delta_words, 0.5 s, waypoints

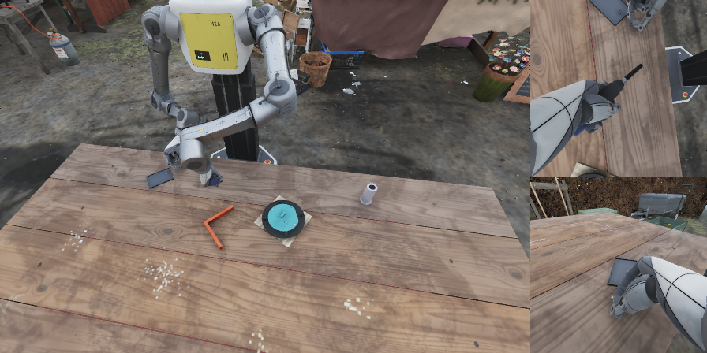R -421 847 746, 22 85 -47, -93 3 -37, 0, tips 19 45 122, 20 56 124, 7 48 68, -11 47 60. L -181 761 626, 69 62 38, 65 -76 6, 0, tips 24 -80 122, 25 -82 100, 6 -52 84, -12 -40 78. Base. Camera 870, -2 78 63, 100 2 0

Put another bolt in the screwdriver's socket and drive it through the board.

R right 0t501507497i501496498m500500500r500500500 L up 1 tipaway 0t504484487i499505499m500501495r499498495 B500500500
